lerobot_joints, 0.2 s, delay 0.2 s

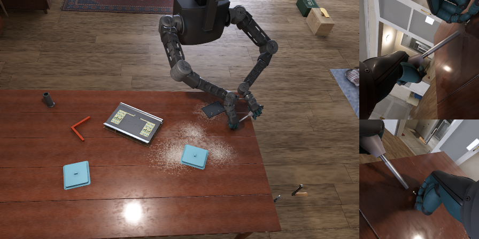R joints 77 10 -112 74 41 -54 87, 600 26 -3, 0 0 -100, 100 7 0, 0, tips 18 37 106, 19 56 108, 7 43 74, -10 41 66. L joints 50 43 -88 96 -26 -64 77, 617 212 32, 58 39 -72, -82 28 -50, 0, tips 36 -63 103, 20 -35 70, 5 -33 70, -9 -31 65. Torso joints 405. Base. Camera 1382 -779 1419, -53 28 -80, 36 93 8
{"right_j1.pos": 76.9, "right_j2.pos": 9.7, "right_j3.pos": -112.3, "right_j4.pos": 73.9, "right_j5.pos": 41.0, "right_j6.pos": -53.8, "right_j7.pos": 87.3, "right_grip.pos": 0, "right_thumb_x.pos": 17.5, "right_thumb_y.pos": 37.4, "right_thumb_z.pos": 106.0, "right_index_x.pos": 19.0, "right_index_y.pos": 55.6, "right_index_z.pos": 108.1, "right_middle_x.pos": 6.5, "right_middle_y.pos": 43.3, "right_middle_z.pos": 73.8, "right_ring_x.pos": -10.3, "right_ring_y.pos": 40.6, "right_ring_z.pos": 65.8, "left_j1.pos": 49.5, "left_j2.pos": 42.6, "left_j3.pos": -88.4, "left_j4.pos": 96.5, "left_j5.pos": -26.2, "left_j6.pos": -64.3, "left_j7.pos": 76.5, "left_grip.pos": 0, "left_thumb_x.pos": 35.7, "left_thumb_y.pos": -62.9, "left_thumb_z.pos": 103.0, "left_index_x.pos": 19.6, "left_index_y.pos": -35.3, "left_index_z.pos": 70.1, "left_middle_x.pos": 5.3, "left_middle_y.pos": -33.3, "left_middle_z.pos": 70.1, "left_ring_x.pos": -9.3, "left_ring_y.pos": -30.7, "left_ring_z.pos": 64.7, "t1.pos": 404.9, "forward.pos": 0.0, "left.pos": 0.0, "turn_left.pos": 0.0}

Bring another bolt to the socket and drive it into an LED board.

{"right_j1.pos": 76.6, "right_j2.pos": 9.7, "right_j3.pos": -112.4, "right_j4.pos": 73.7, "right_j5.pos": 40.8, "right_j6.pos": -53.6, "right_j7.pos": 87.5, "right_grip.pos": 0, "right_thumb_x.pos": 17.6, "right_thumb_y.pos": 38.5, "right_thumb_z.pos": 105.1, "right_index_x.pos": 18.9, "right_index_y.pos": 51.3, "right_index_z.pos": 107.2, "right_middle_x.pos": 6.5, "right_middle_y.pos": 43.4, "right_middle_z.pos": 74.0, "right_ring_x.pos": -10.3, "right_ring_y.pos": 40.6, "right_ring_z.pos": 65.6, "left_j1.pos": 49.0, "left_j2.pos": 41.7, "left_j3.pos": -88.4, "left_j4.pos": 95.5, "left_j5.pos": -26.5, "left_j6.pos": -64.1, "left_j7.pos": 76.9, "left_grip.pos": 0, "left_thumb_x.pos": 34.8, "left_thumb_y.pos": -64.3, "left_thumb_z.pos": 101.9, "left_index_x.pos": 20.9, "left_index_y.pos": -44.5, "left_index_z.pos": 56.3, "left_middle_x.pos": 5.1, "left_middle_y.pos": -47.4, "left_middle_z.pos": 61.2, "left_ring_x.pos": -9.3, "left_ring_y.pos": -42.7, "left_ring_z.pos": 50.7, "t1.pos": 404.9, "forward.pos": 0.0, "left.pos": 0.1, "turn_left.pos": 0.0}
